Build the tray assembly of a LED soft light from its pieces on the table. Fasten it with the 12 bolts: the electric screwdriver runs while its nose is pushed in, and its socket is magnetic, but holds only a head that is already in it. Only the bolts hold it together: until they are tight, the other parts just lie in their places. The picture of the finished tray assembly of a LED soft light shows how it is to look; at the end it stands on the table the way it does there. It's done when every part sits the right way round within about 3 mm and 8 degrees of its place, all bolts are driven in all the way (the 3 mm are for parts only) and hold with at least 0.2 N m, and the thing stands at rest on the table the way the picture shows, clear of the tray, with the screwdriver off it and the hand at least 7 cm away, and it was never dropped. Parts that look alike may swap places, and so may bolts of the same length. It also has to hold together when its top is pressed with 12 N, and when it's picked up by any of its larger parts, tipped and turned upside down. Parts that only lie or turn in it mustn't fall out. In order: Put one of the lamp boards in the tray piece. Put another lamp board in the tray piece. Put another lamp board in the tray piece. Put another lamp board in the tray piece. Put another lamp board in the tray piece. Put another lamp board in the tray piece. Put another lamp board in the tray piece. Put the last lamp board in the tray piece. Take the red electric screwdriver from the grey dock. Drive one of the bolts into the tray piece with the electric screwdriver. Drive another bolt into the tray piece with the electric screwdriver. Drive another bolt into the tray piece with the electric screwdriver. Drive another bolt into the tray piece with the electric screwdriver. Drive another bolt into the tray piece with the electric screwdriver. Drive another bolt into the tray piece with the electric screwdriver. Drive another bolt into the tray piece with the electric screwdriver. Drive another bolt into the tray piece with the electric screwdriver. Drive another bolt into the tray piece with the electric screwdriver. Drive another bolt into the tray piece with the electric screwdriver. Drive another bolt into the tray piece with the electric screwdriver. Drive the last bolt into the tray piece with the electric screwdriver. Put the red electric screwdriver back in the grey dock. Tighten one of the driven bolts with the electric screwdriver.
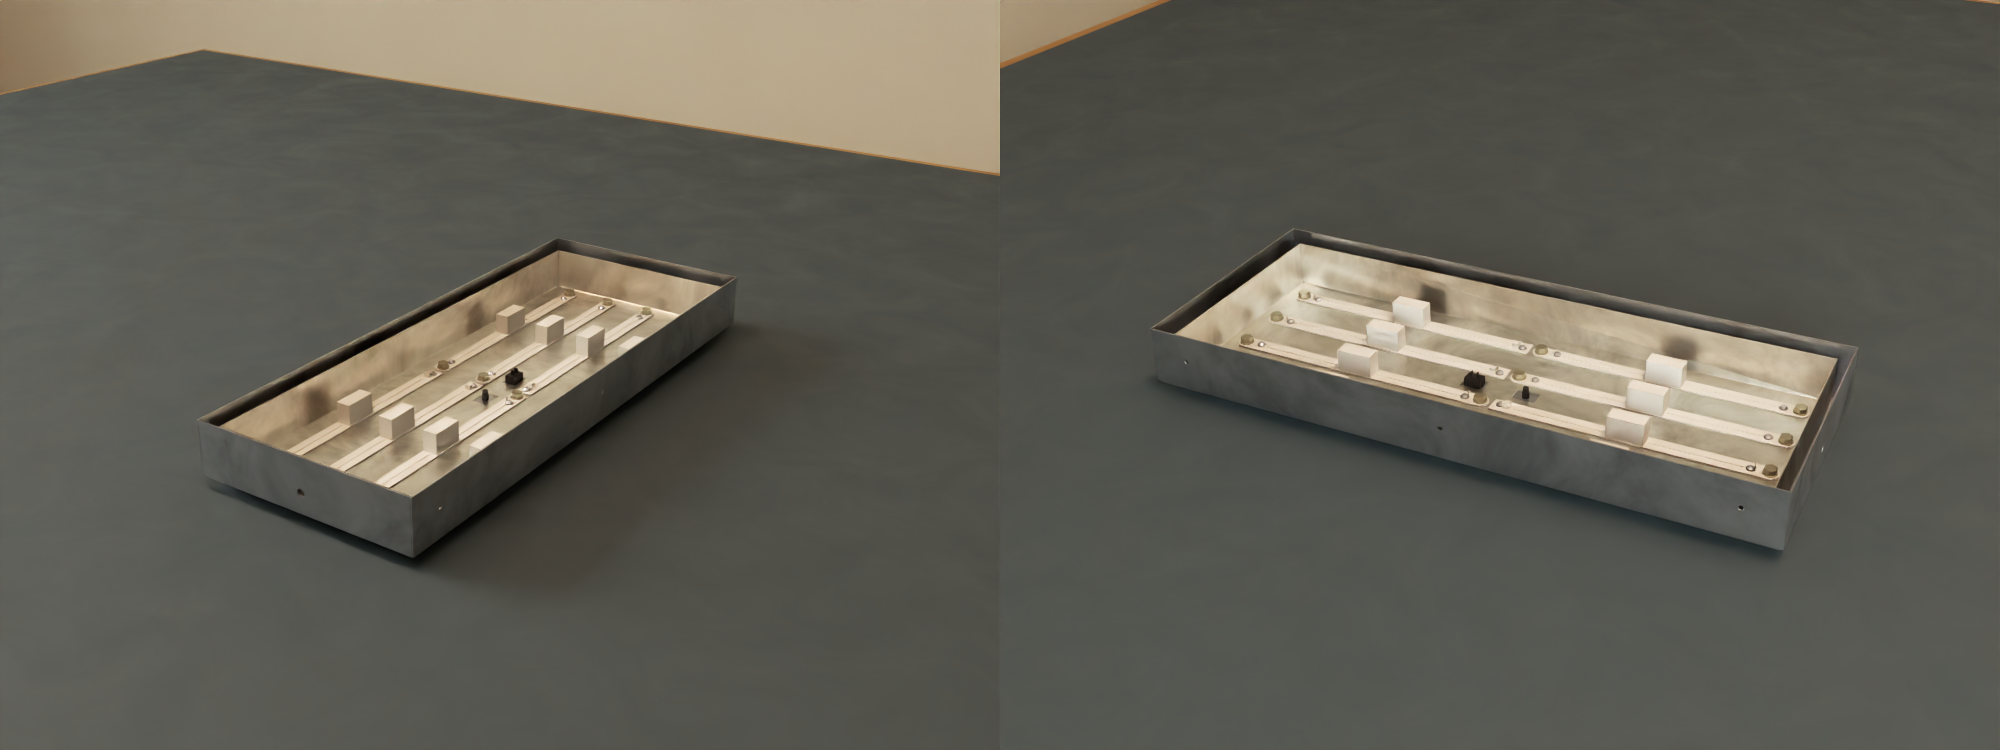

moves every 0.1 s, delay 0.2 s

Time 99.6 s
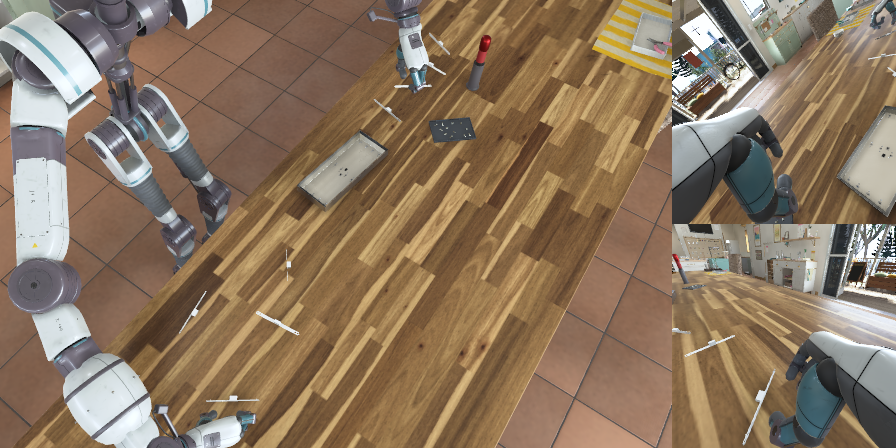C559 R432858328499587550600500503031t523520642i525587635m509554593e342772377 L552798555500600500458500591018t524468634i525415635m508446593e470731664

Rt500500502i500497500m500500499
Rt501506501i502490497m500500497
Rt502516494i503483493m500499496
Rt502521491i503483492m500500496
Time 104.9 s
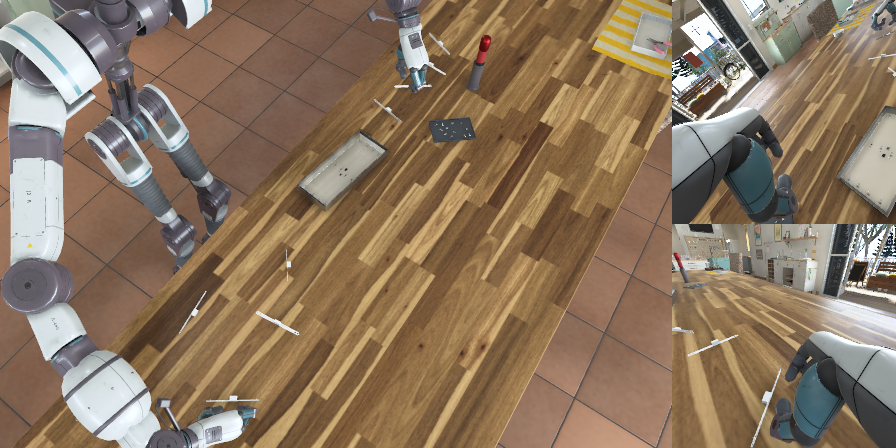C559 R432860332498587550600500503017t524532633i525585635m509554593e337772376 L552798555500600500458500591018t524468634i525415635m508446593e470731664

R499507517
R500507512
R500508504501501500500
R500509499
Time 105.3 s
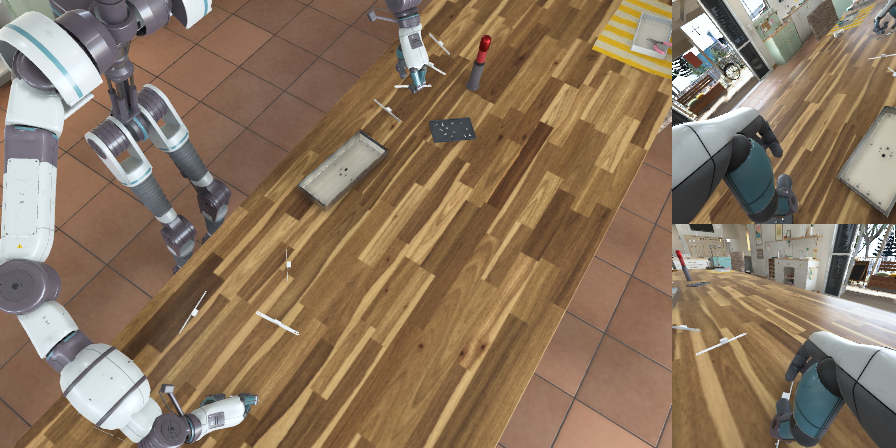C559 R432863340498587550600500503017t524532633i525585635m509554593e330773377 L552798555500600500458500591018t524468634i525415635m508446593e470731664

R500507496
R500505496
R500503496
R500502496
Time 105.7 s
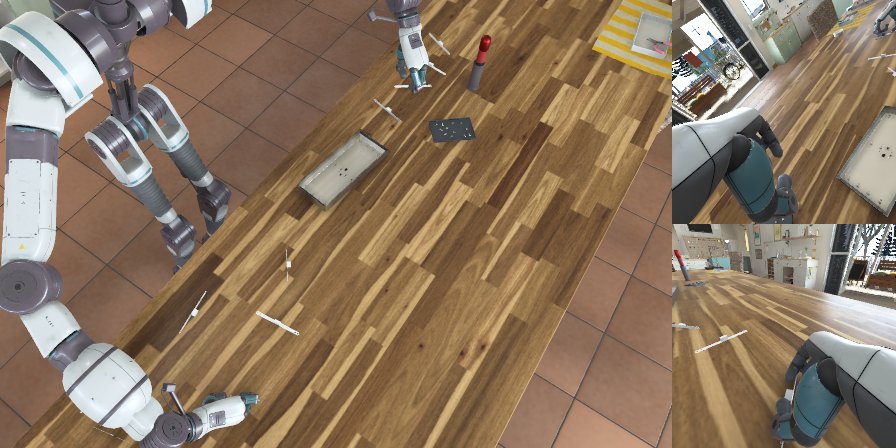C559 R432867341499586551600500502017t524532633i525585635m509554593e331775378 L552798555500600500458500591018t524468634i525415635m508446593e470732664

R500502496
R501502496
R500502496
R501500497
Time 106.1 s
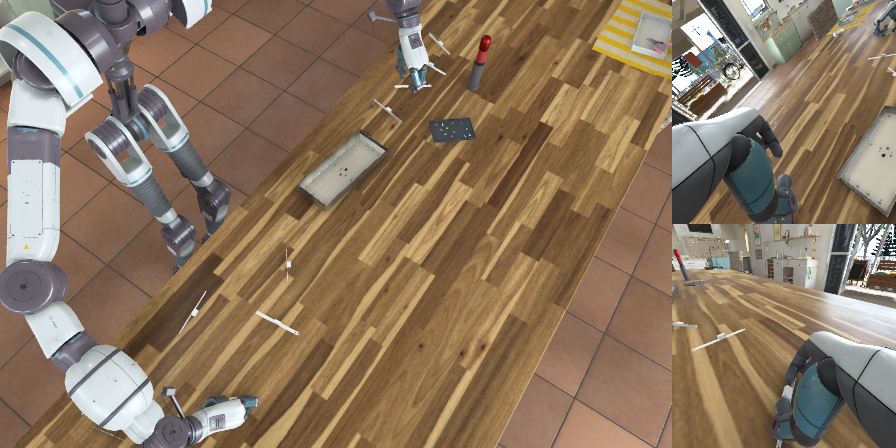C559 R432868339499586551600500502017t524532633i525585635m509554593e334775378 L552798555500600500458500591018t524468634i525415635m508446593e470731664

hold
R500499499
R499498500
R499495500
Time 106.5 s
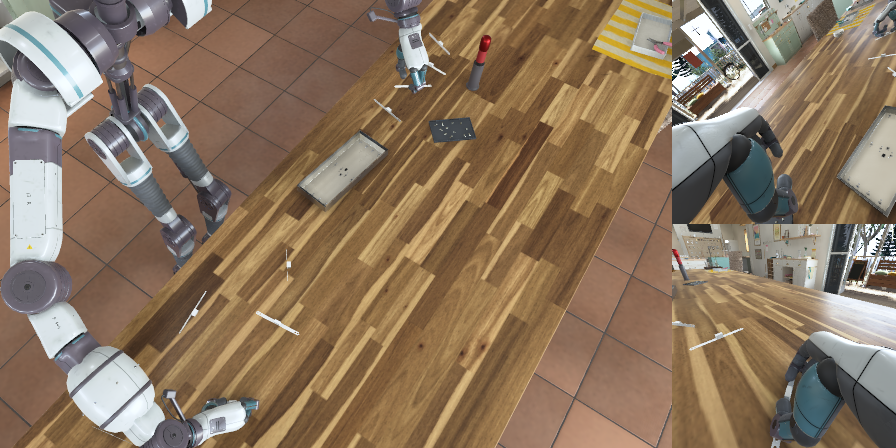C559 R432868338499586551600500502017t524532633i525585635m509554593e335776378 L552798555500600500458500591018t524468634i525415635m508446593e470732664

R499493501e495493497
R500491501498500500500
R501487501494500500500
R500486501488500500500
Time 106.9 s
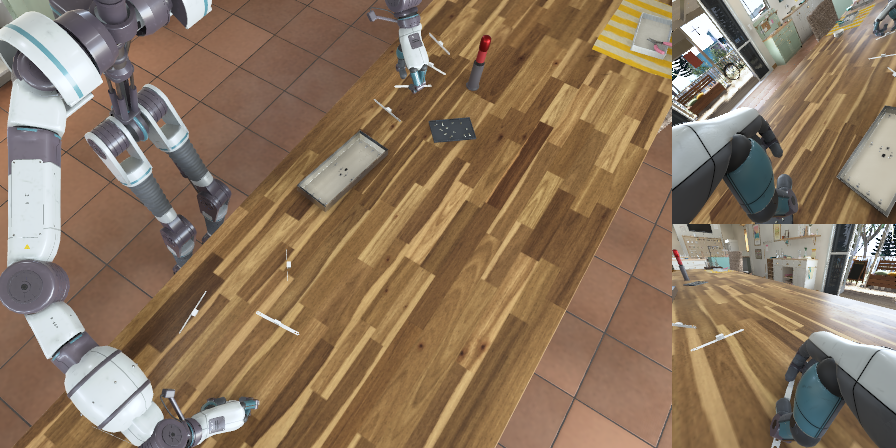C559 R432866338499586550600500502017t524532633i525585635m509554593e334774378 L552798555500600500458500591018t524468634i525415635m508446593e470732664

R500485500481500499500
R500485499477500499500
R501486499476500499500
R501488499478500499500
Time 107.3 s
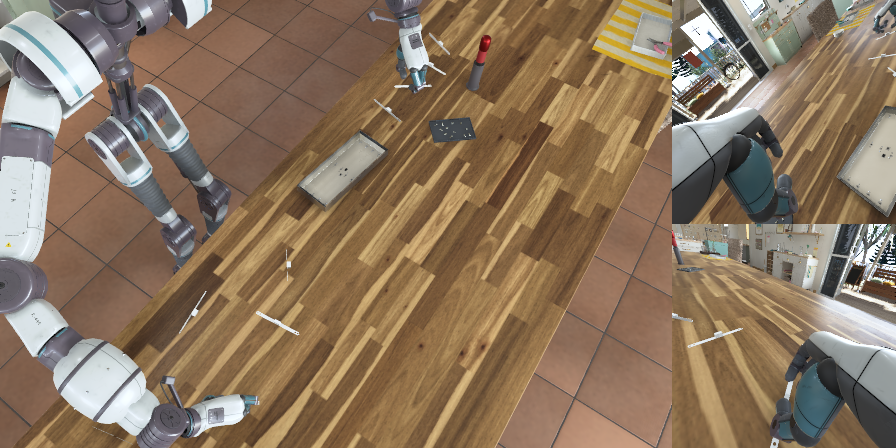C559 R432861338499593535600500502017t524532633i525585635m509554593e323768375 L552798555500600500458500591018t524468634i525415635m508446593e470732664

R501492500483500499500e482481496
R500495500488500499500
hold
hold
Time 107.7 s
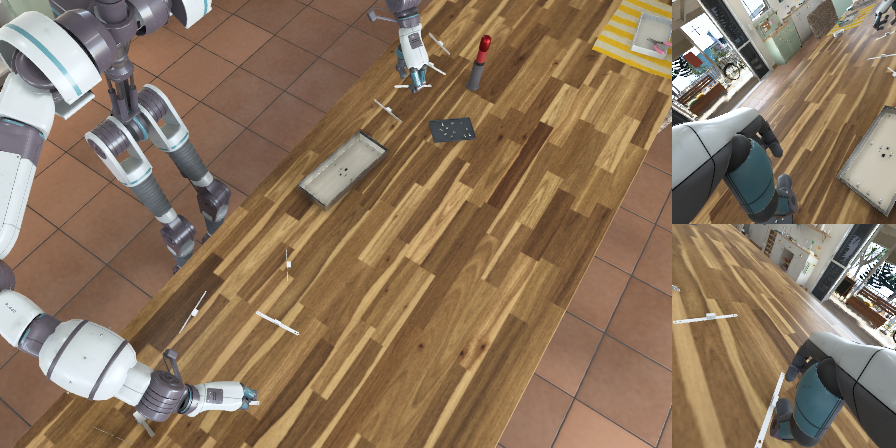C559 R433857336500600505600500502017t524532633i525585635m509554593e313758373 L552798555500600500458500591018t524468634i525415635m508446593e470732664

hold
hold
hold
hold
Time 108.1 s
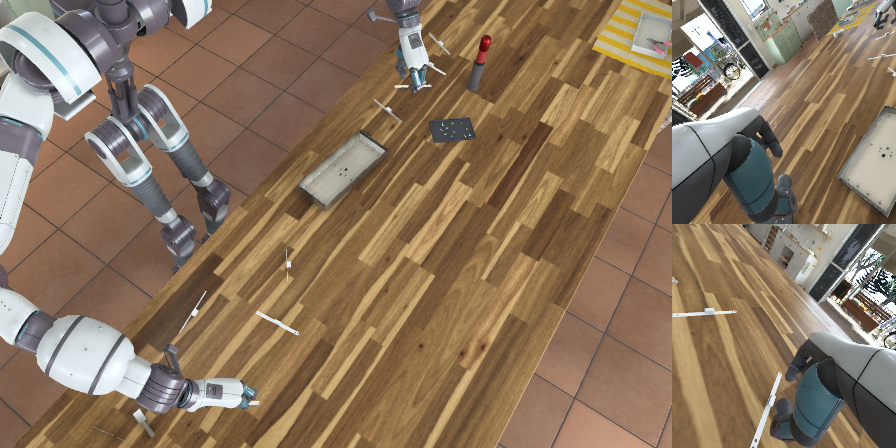C559 R433856336500600500600500502017t524532633i525585635m509554593e311757373 L552798555500600500458500591018t524468634i525415635m508446593e470731664

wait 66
R500502500
R500504500
R500509500
R500513500
R500518500
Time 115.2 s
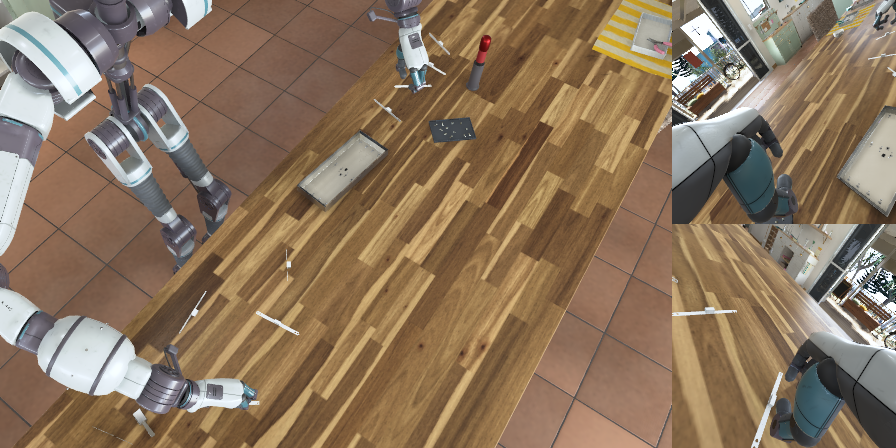C559 R433857336500600501600500502017t524532633i525585635m509554593e312757373 L552798555500600500458500591018t524468634i525415635m508446593e470731664

R499520500
R499517500499500500500
R500512500
R500508501
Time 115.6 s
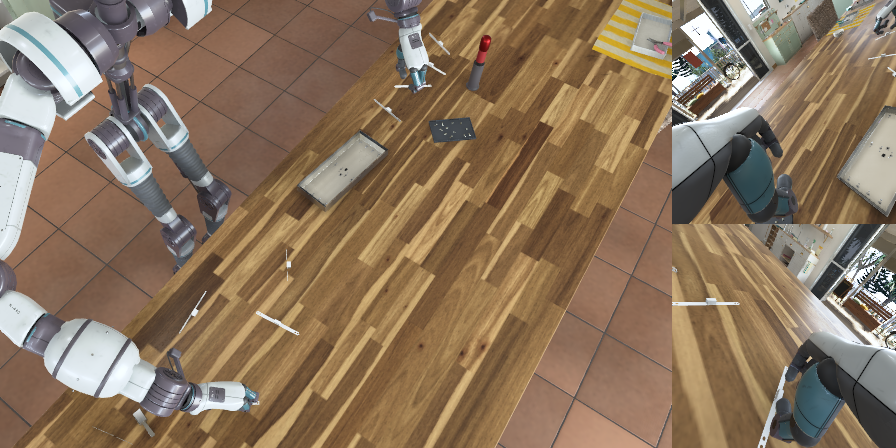C559 R433865336500600501600500502017t524532633i525585635m509554593e313761373 L552798555500600500458500591018t524468634i525415635m508446593e470731664

R500506501
R500503499
R500501499
hold
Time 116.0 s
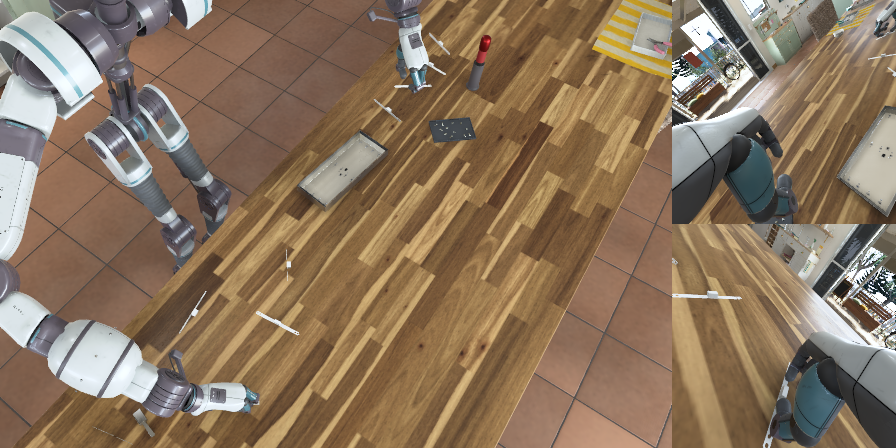C559 R433868336500600500600500502017t524532633i525585635m509554593e314763374 L552798555500600500458500591018t524468634i525415635m508446593e470731664

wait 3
R500501500
hold
R500502500
Rt500502500i500498500
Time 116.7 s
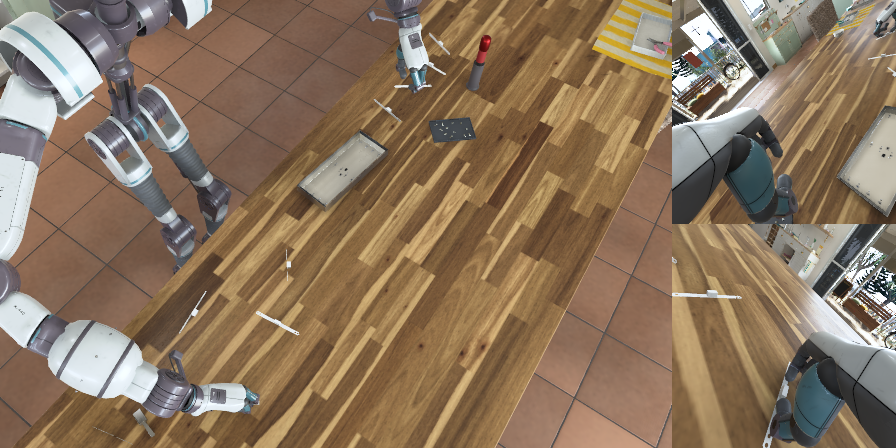C559 R433868336500600500600500502017t524532633i525585635m509554593e315763374 L552798555500600500458500591018t524468634i525415635m508446593e470731664

Rt500505500i501495500
hold
Ri501496500
Ri500498500
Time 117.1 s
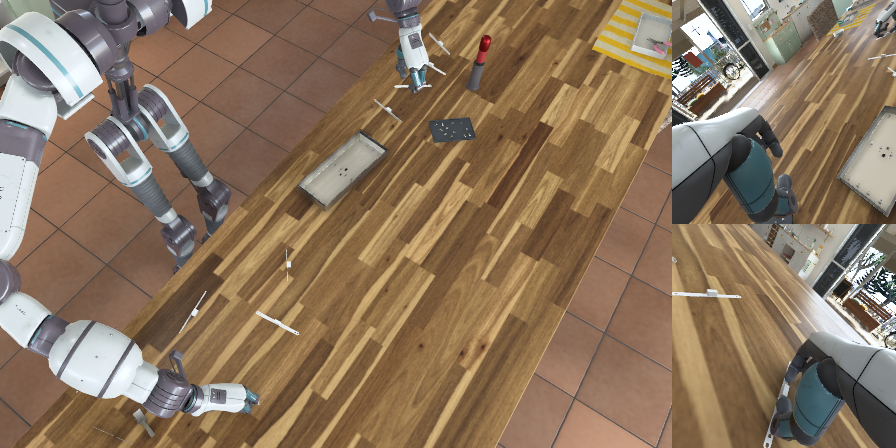C559 R433868336500600500600500502013t524535633i526582635m509554593e315763374 L552798555500600500458500591018t524468634i525415635m508446593e470731664

Rt500501500
Rt500499499i500498499m500500499
R500501500t500501499i500496499m500500496
Rt500502499
R500502500m500500496
R500500500t500500501i500503501m500500503
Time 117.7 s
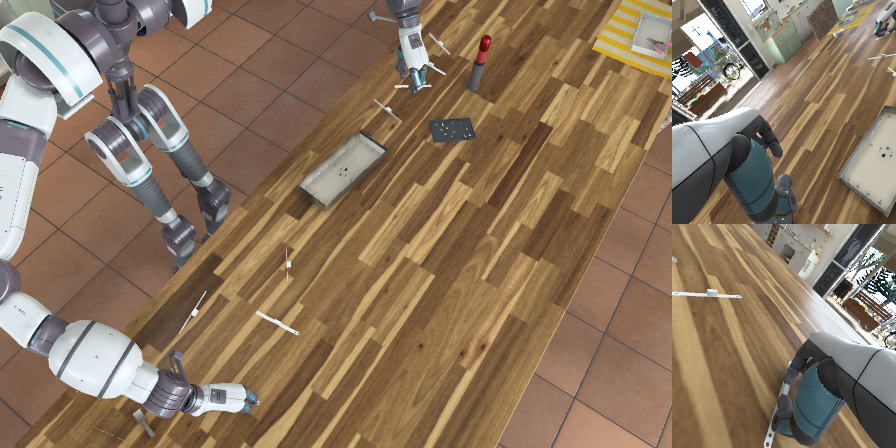C559 R433869336500600500600500502009t524537633i526577634m509554592e315764374 L552798555500600500458500591018t524468634i525415635m508446593e470731664

Ri499504502m500500503
Ri499504502
Rm500500502
Rm500500501
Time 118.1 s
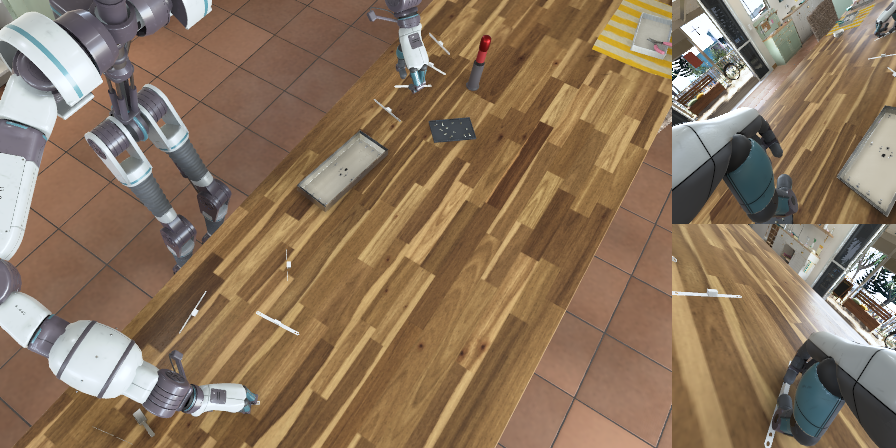C559 R433868336501600500600499502008t524538633i526578635m509554592e315764374 L552798555500600500458500591018t524468634i525415635m508446593e470731664

Ri500502501
R500501499
hold
R500501499i499502501
Rt500502500i500500501
Rt500505499i500496500
Rt500505500i501495500
Rt500499500i501495500
Rt500499500i499500500
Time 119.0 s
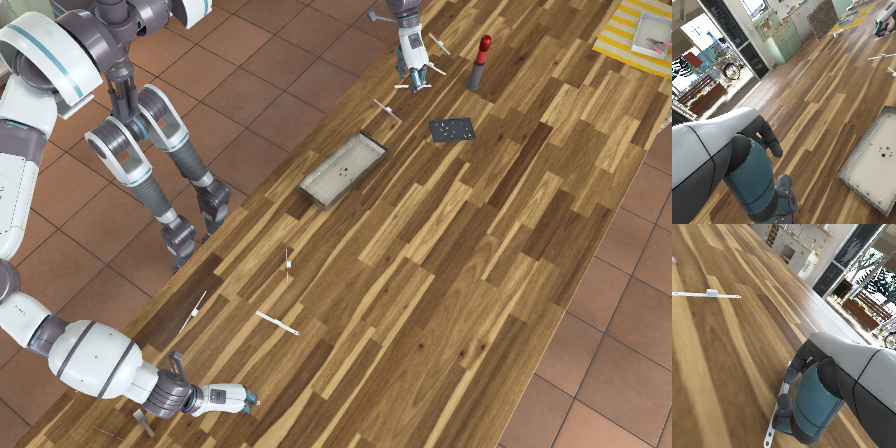C559 R433868335501600500600499502006t524539633i526577635m509554593e315764374 L552798555500600500458500591018t524468634i525415635m508446593e470731664

R500502500t500501498i500499499m500500499
Rt500505498i500498499m500499496
hold
Ri500497499m500500496
Rm500500496
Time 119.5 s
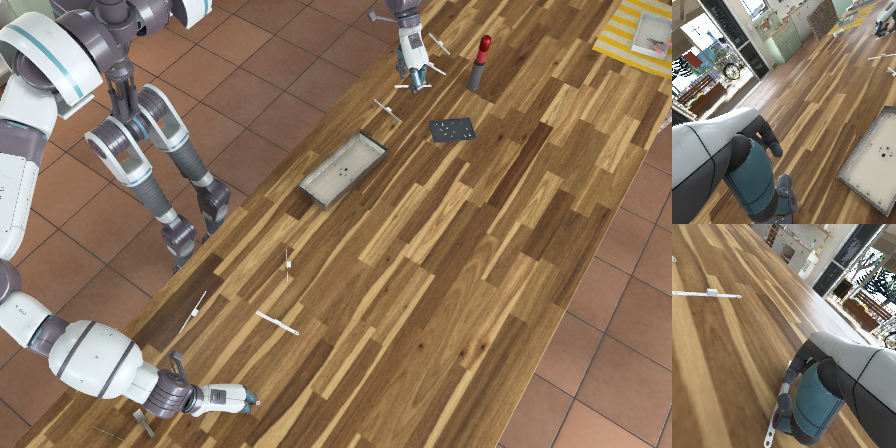C559 R433869335501600500600499502005t524539633i527575634m509554591e315764374 L552798555500600500458500591018t524468634i525415635m508446593e470731664

Rm500500496
Rm500500496e492528512
Rm500500496
R497500500i501496499m500500496
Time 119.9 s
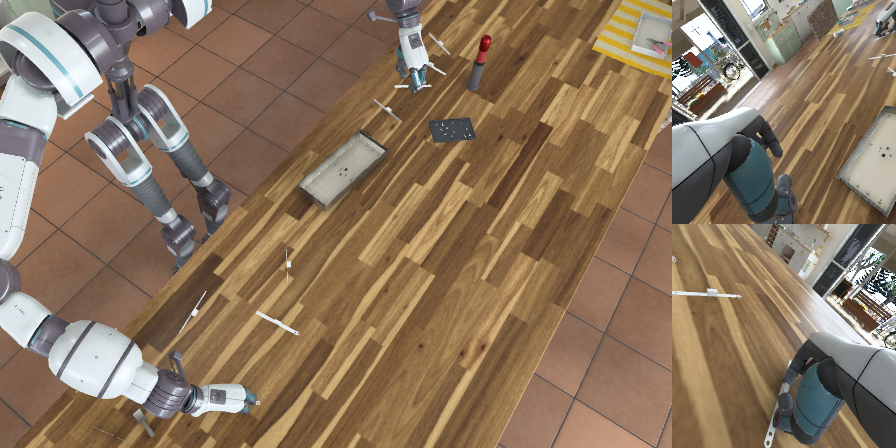C559 R432869335501600500600499502004t524540633i527575634m509554586e315764374 L552798555500600500458500591018t524468634i525415635m508446593e470731664

R498495499m500500496
R500488499m500501497
R501482500500500501500
R501477501m500502499
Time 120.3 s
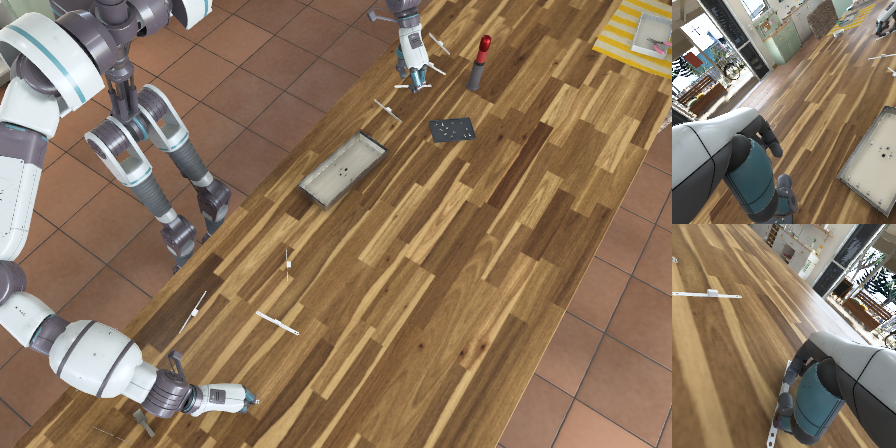C559 R432868335500600500600500502003t524540633i527574635m509554581e312770377 L552797555500600500458500591018t524468634i525415635m508446593e470731664

R500476501
R499480500t501504499m500501499
R499488500
R500496500501500500500
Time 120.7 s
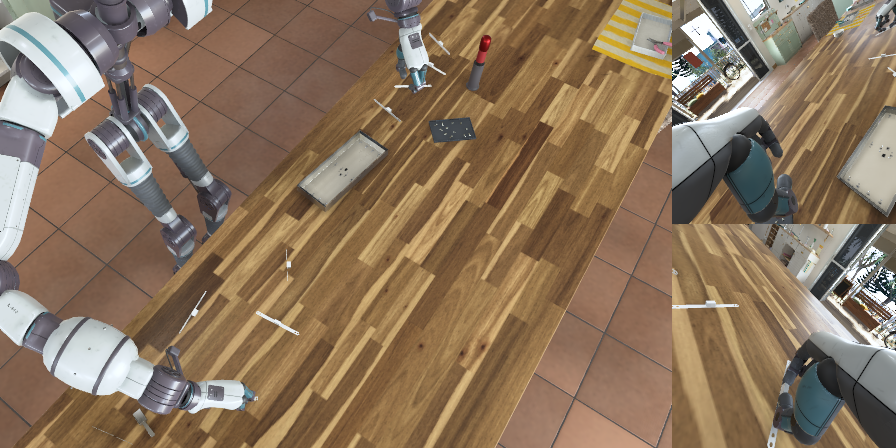C559 R432859335500600500600500502004t524540633i527574635m509556579e310766376 L552798555500600500458500591018t524468634i525415635m508446593e470731664

hold
hold
hold
hold
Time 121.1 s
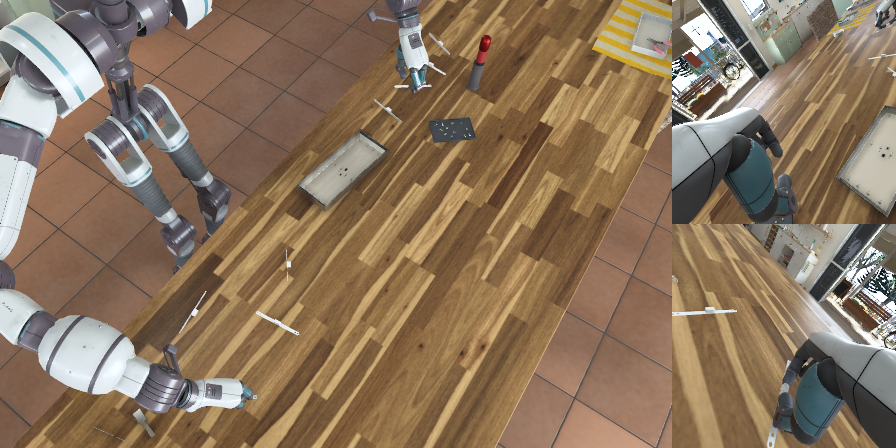C559 R432856335500600500600500502004t524541633i527574635m509556578e309765376 L552798555500600500458500591018t524468634i525415635m508446593e470731664

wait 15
Rt502503499
hold
hold
hold
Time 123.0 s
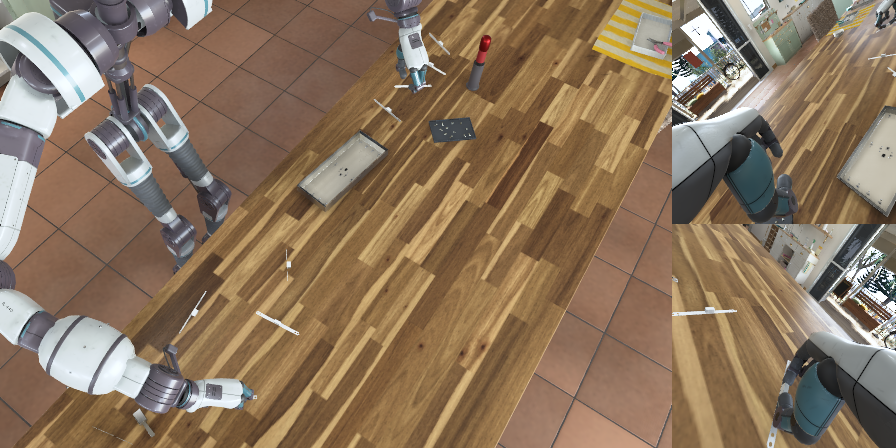C559 R432856335500600500600500502004t524540633i527574635m509556578e309765376 L552798555500600500458500591018t524468634i525415635m508446593e470731664

hold
Rt500504499
hold
hold
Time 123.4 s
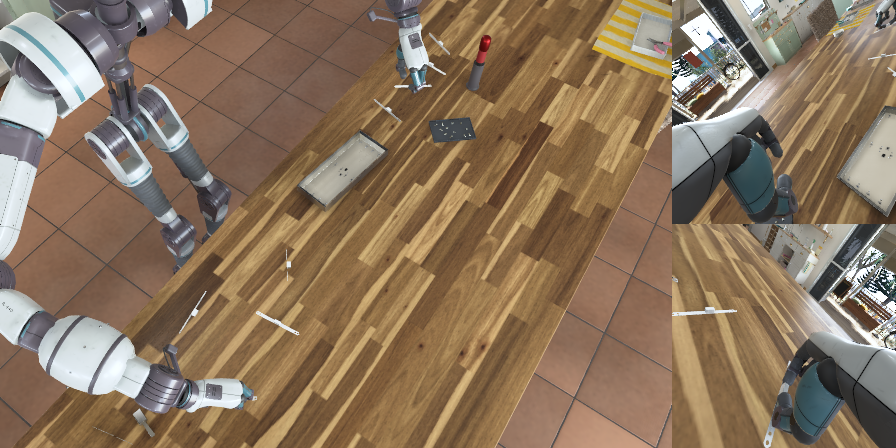C559 R432856335500600500600500502004t525540633i527574635m509556578e309765376 L552798555500600500458500591018t524468634i525415635m508446593e470731664

hold
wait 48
R500498502
R501493505
R505489513
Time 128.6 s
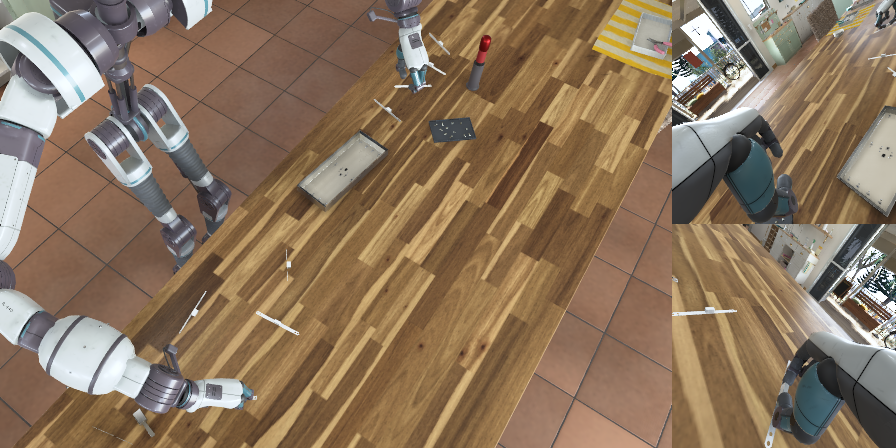C559 R432856335500600500600500502004t525540633i527574635m509556578e309765376 L552798555500600500458500591018t524468634i525415635m508446593e470731664

R509487526
R513488539500499500500
R515489545500498500500e499494499
R516492548500496500500
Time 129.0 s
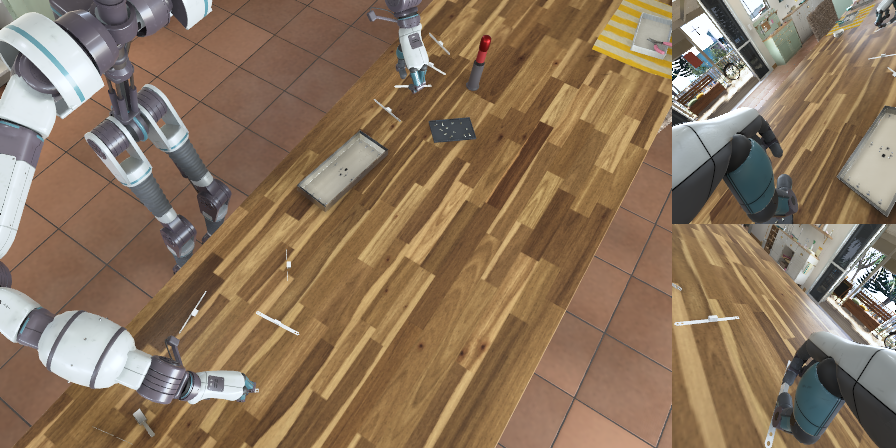C559 R434853341500600500600500502004t525540633i527574635m509556578e308763375 L552798555500600500458500591018t524468634i525415635m508446593e470731664

R517493548500495500500
R516497550501495500500
R517496550501494500500
R517497550501493500500e512506499
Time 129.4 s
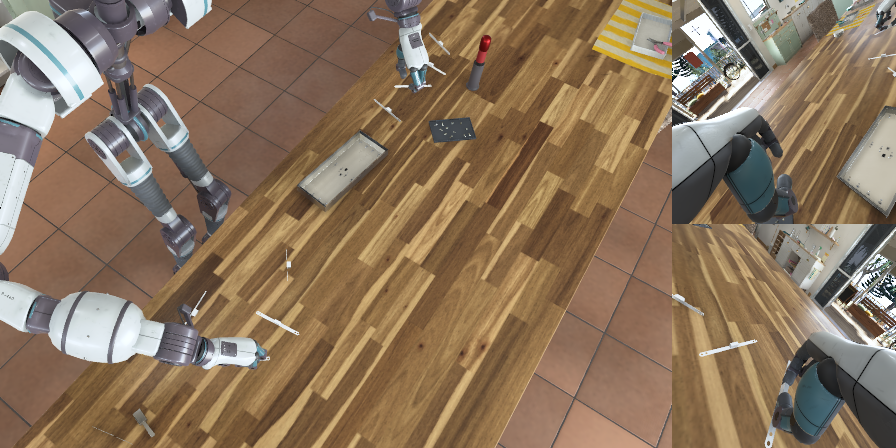C559 R440849361500600499600500507004t525540633i527574635m509556578e308762375 L552798555500600500458500591018t524468634i525415635m508446593e470732664

R517498550500492500500
R517499550500492500500
R516498550501492500500
R515499550501491500500
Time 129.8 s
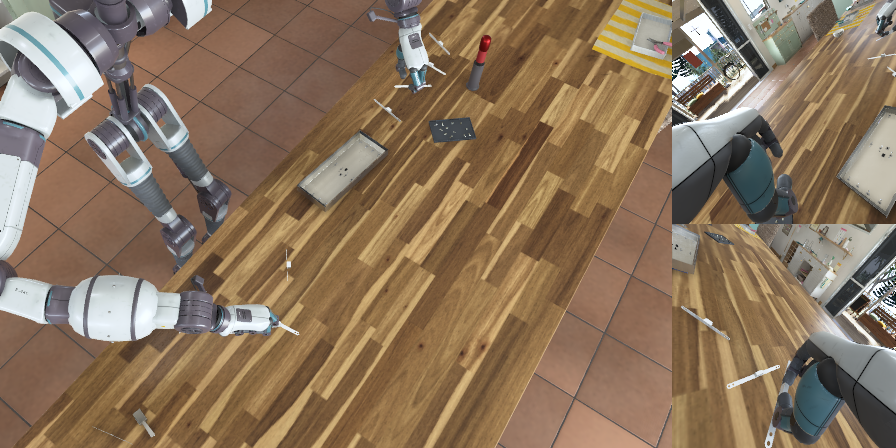C559 R447848381500600500599500516004t525540633i527574635m509556578e312765375 L552798555500600500458500591018t524468634i525415635m508446593e470732664

R516499550501491500500e520511502
R517498551501491500500
R517498551500492500500
R517500552500492500500
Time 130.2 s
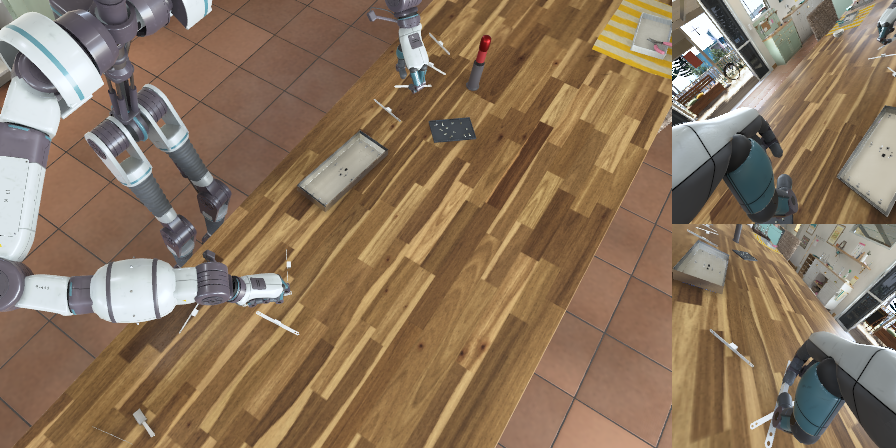C559 R454847403500600500596500528004t525540633i527574635m509556578e320770376 L552798555500600500458500591018t524468634i525415635m508446593e470732664

R516500552501491500500
R516499551501491500500e529512506
R515500549500492500500
R515501548500492499500
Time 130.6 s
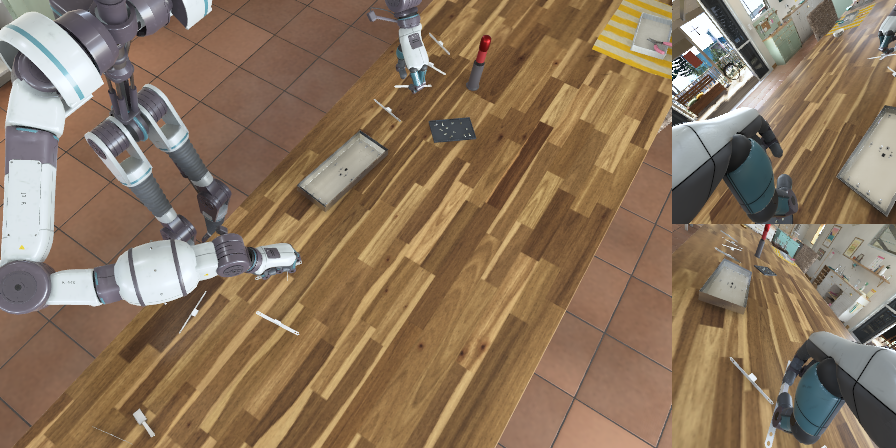C559 R461847424500600500592500540004t525540633i527574635m509556578e331777378 L552798555500600500458500591018t524468634i525415635m508446593e470732664

R515502550500492500500
R516500550500491500500
R516500550500491500500e535512512
R515501548500492500500
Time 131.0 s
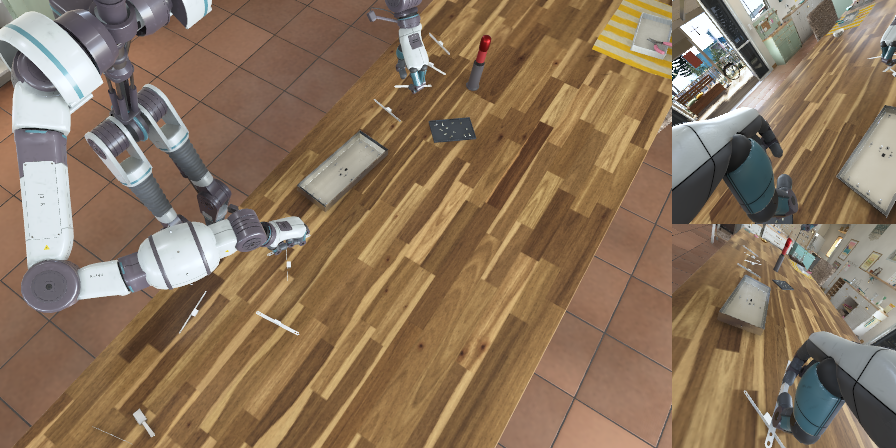C559 R467847445500600500586500550004t525541633i527574635m509556578e343783382 L552798555500600500458500591018t524468634i525415635m508446593e470732664

R516501548501492499500
R516501549501492499500
R516501550500492500500
R515501550500493500500e538509520
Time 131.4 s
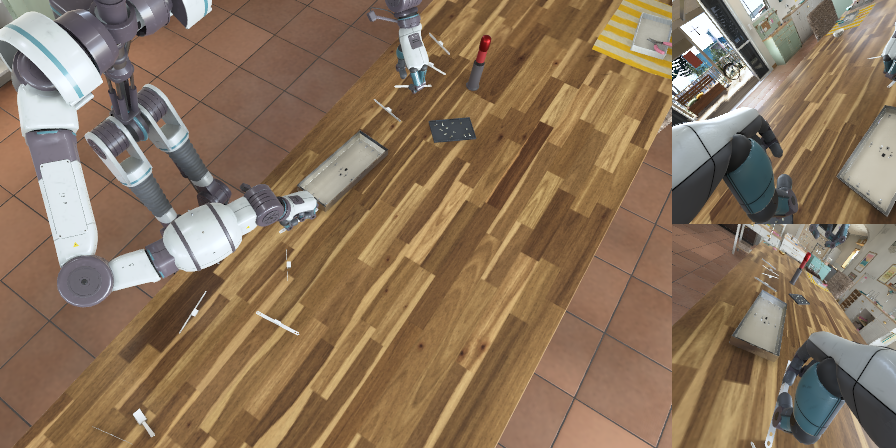C559 R473847466500600500579500561004t525541633i527574635m509556578e358788388 L552798555500600500458500591018t524468634i525415635m508446593e470732664

R514504550500493500500
R514505549500495500500
R514506550500496499500
R514508548500497499500
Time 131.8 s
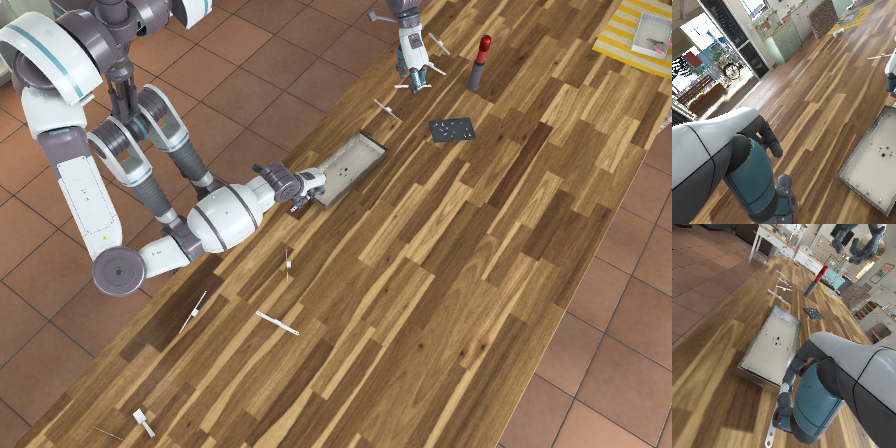C559 R480848486500600500572500569004t525541633i527574635m509556578e373792397 L552798555500600500458500591018t524468634i525415635m508446593e470732664

R513510545501497499500
R512511538
R509513530500499500500
R506513520
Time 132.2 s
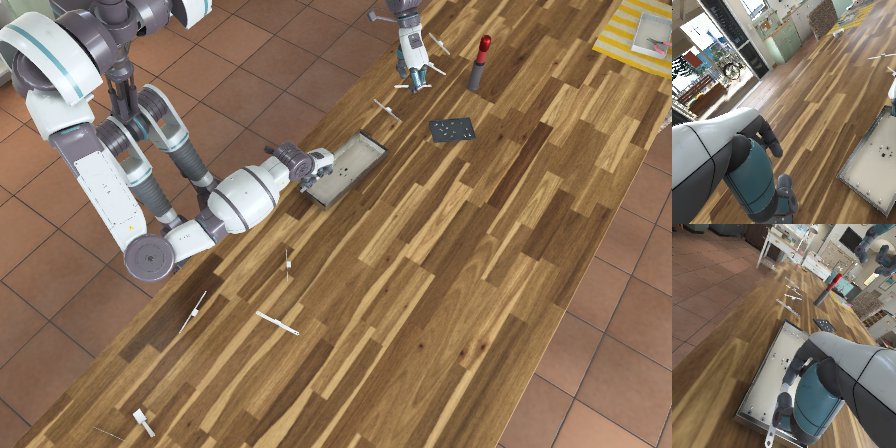C559 R485852507500600500569500573004t525541633i527574635m509556578e386798409 L552798555500600500458500591018t524468634i525415635m508446593e470732664

R503511509
R501508502e500501502
hold
R500501500
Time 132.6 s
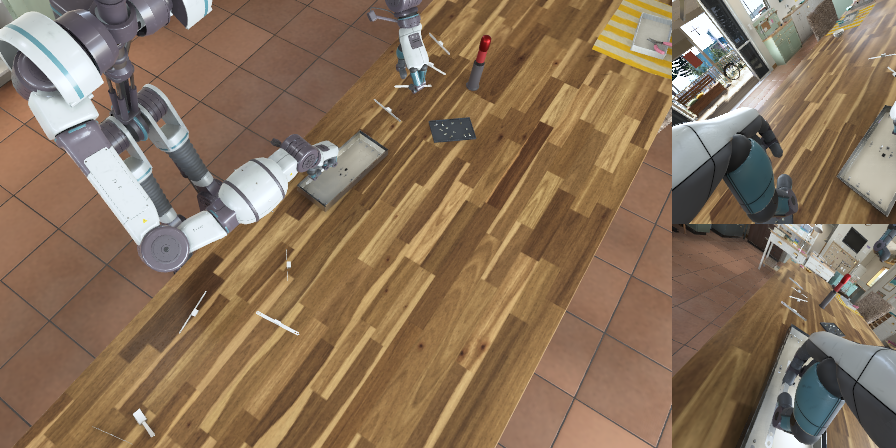C559 R488857516499600500568500573004t525541633i527574635m509556578e390802417 L552798555500600500458500591018t524468634i525415635m508446593e470732664

hold
hold
hold
hold
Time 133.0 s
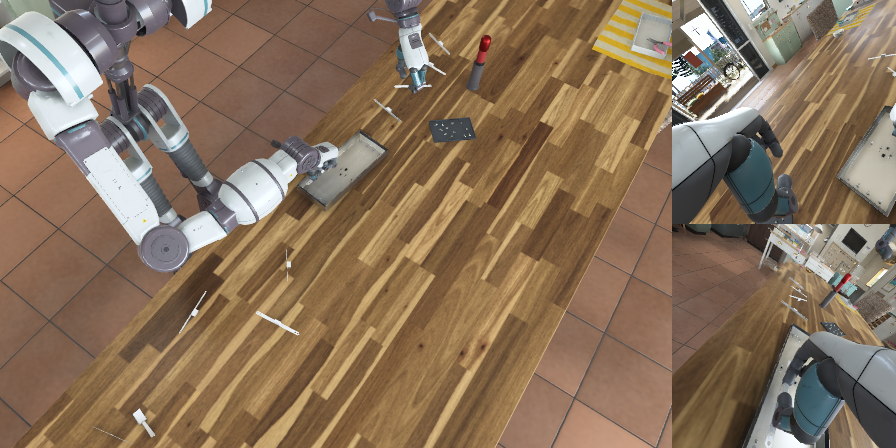C559 R488858516500600500568500573004t525541633i527574635m509556578e390802417 L552798555500600500458500591018t524468634i525415635m508446593e470732664

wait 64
R499501500
R498503500
R496506499
R495508499
R496511500500501500500
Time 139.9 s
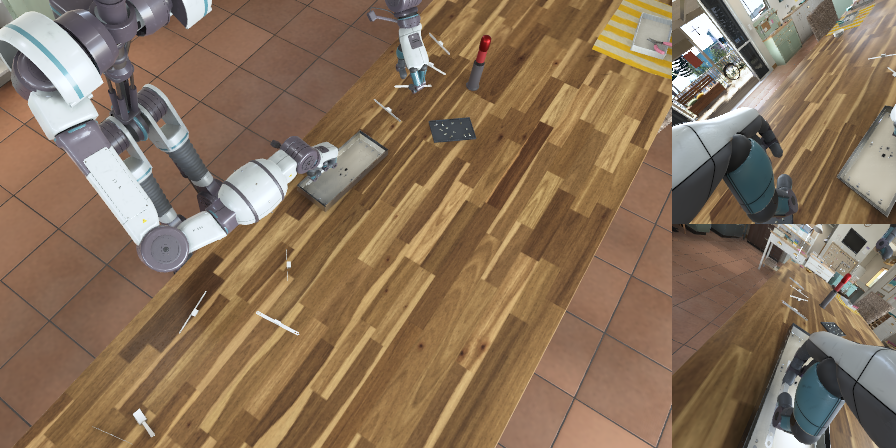C559 R488858516500600500568500573004t525541633i527574635m509556578e390802416 L552798555500600500458500591018t524468634i525415635m508446593e470731664

R498512500
R499510500
R500505500
R500502500
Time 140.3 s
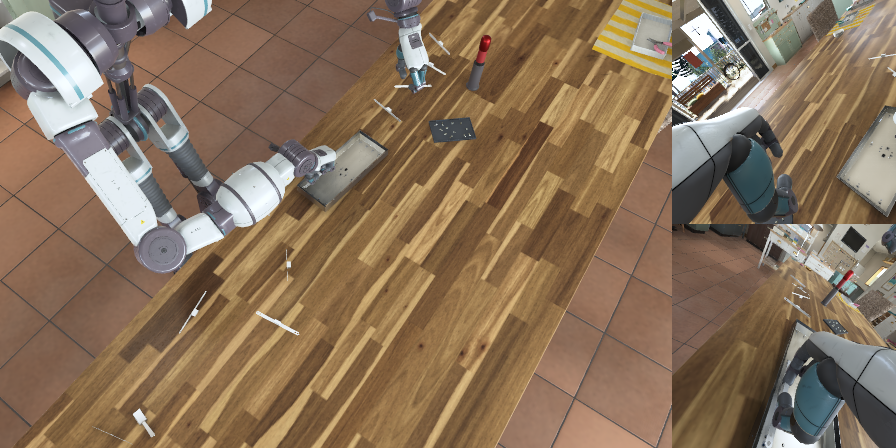C559 R486863516500600500569500573004t525541633i527574635m509556578e388804417 L552798555500600500458500591018t524468634i525415635m508446593e470732664

hold
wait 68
R500501500
hold
R500502500
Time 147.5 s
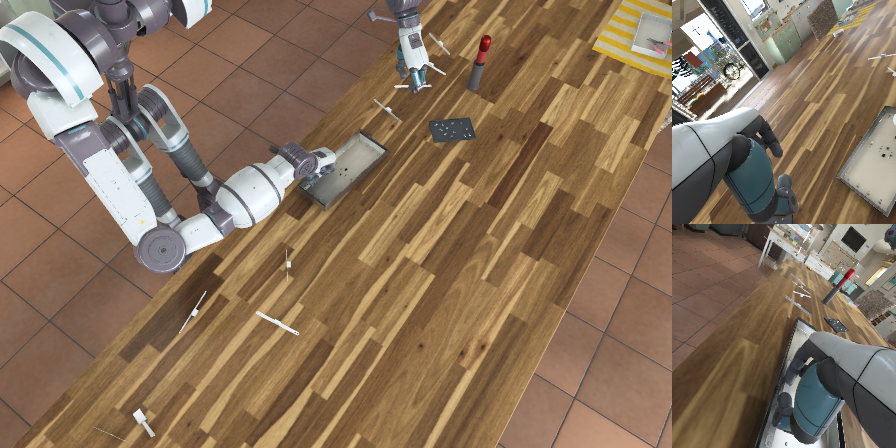C559 R486864516500600500569500573004t525541633i527574635m509556578e387804417 L552798555500600500458500591018t524468634i525415635m508446593e470731664

R501503500500499499500
R500504500
R500503500
R500503500
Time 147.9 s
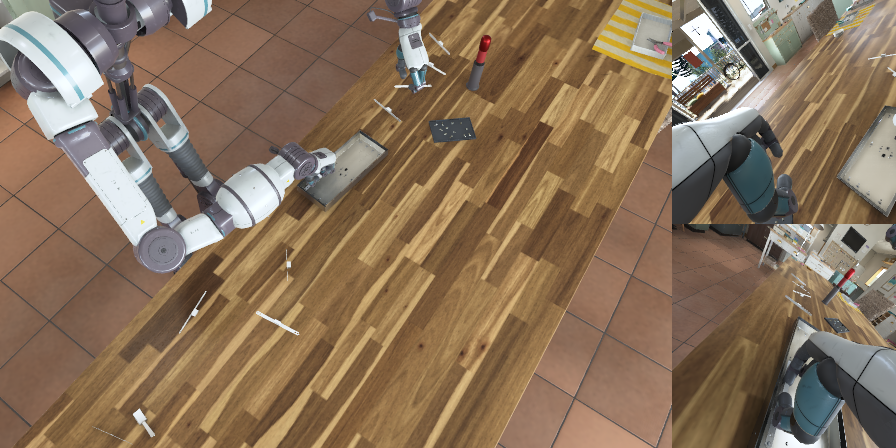C559 R486865515500600500568499573004t525541633i527574635m509556578e387805417 L552798555500600500458500591018t524468634i525415635m508446593e470731664

R500503500
R500503500
R500503500
R500503501t501503499
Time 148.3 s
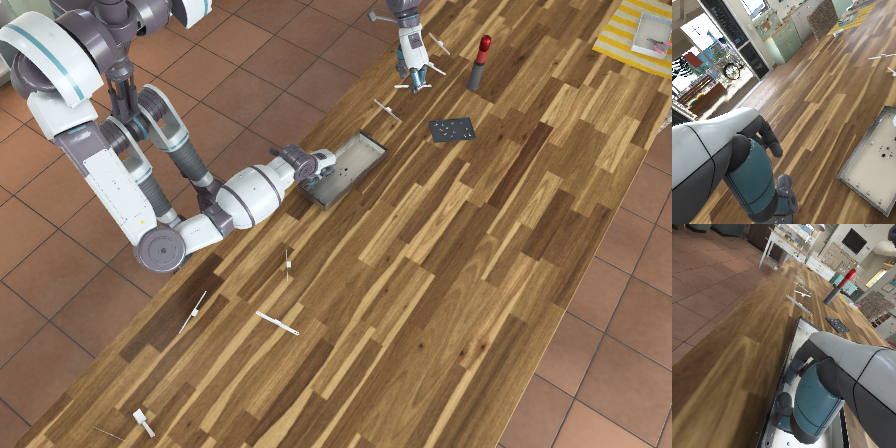C559 R486866516501600500568499573004t525541633i527574635m509556578e387805418 L552798555500600500458500591018t524468634i525415635m508446593e470731664

R499504501
R500500500i500497499
hold
R500500500
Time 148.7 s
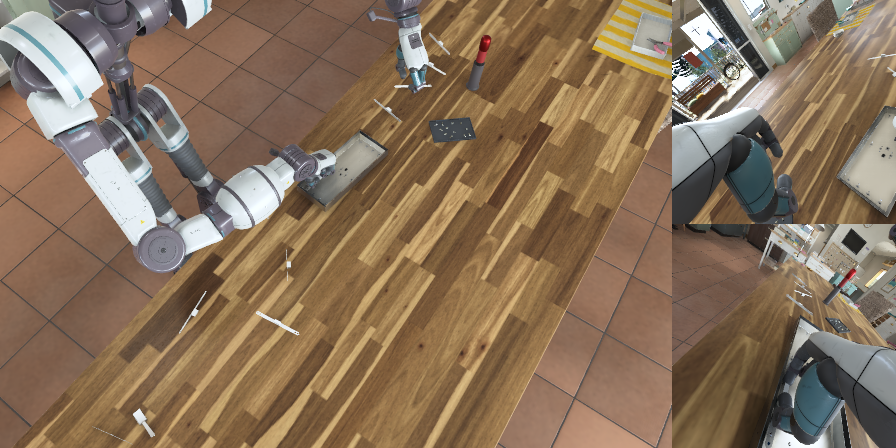C559 R487867516501600501568499573004t525540633i527574635m509556578e387805418 L552798555500600500458500591018t524468634i525415635m508446593e470732664

hold
hold
hold
hold
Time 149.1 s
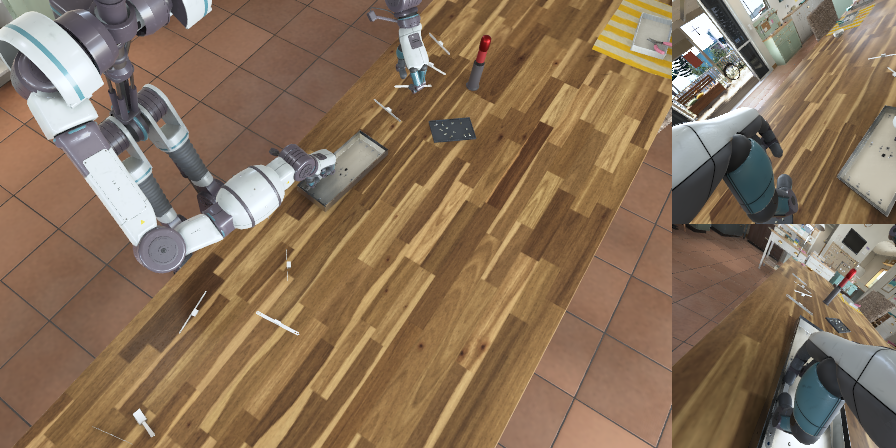C559 R487866516501600500568499573004t525540633i527574635m509556578e387805418 L552798555500600500458500591018t524468634i525415635m508446593e470732664

hold
hold
hold
hold
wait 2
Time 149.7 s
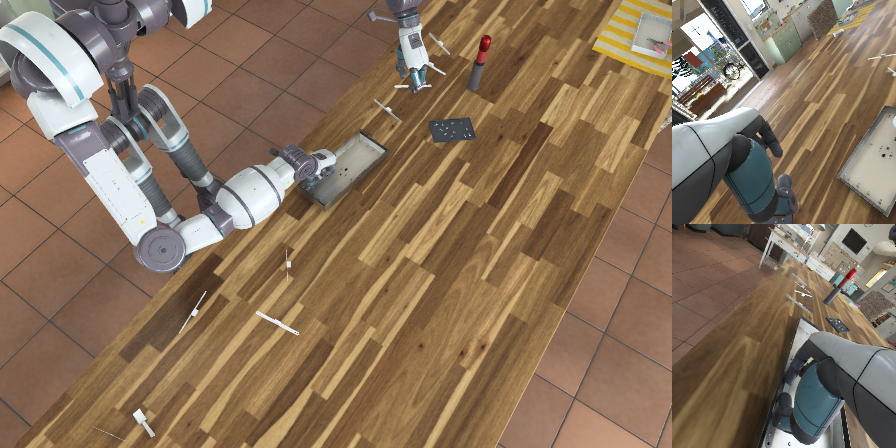C559 R487866516501600500568499573004t525540633i527574635m509556578e387805418 L552798555500600500458500591018t524468634i525415635m508446593e470731664

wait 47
Rt500504498
hold
hold
hold
hold
hold
hold
hold
hold
hold
hold
hold
hold
hold
hold
hold
hold
hold
hold
hold
hold
hold
hold
hold
hold
hold
hold
Rt500503499
hold
hold
hold
hold
hold
hold
hold
hold
hold
hold
hold
hold
hold
hold
hold
hold
hold
hold
hold
hold
hold
hold
hold
hold
hold
hold
hold
hold
hold
hold
hold
Rt500501500i500499500
R499500500t500499500i500501500
hold
Rt500499500i500501500
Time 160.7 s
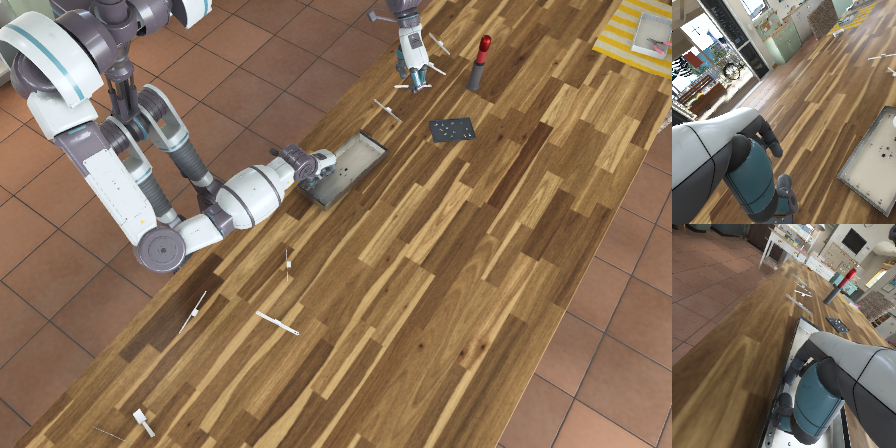C559 R486866516501600500568499573005t524540633i527574635m509556578e387805418 L552798555500600500458500591018t524468634i525415635m508446593e470731664

Rt500499500i500501500
Rt500497500i499503500
Rt500494500i499508500m500499504
Rt500493501i499510500m500499507
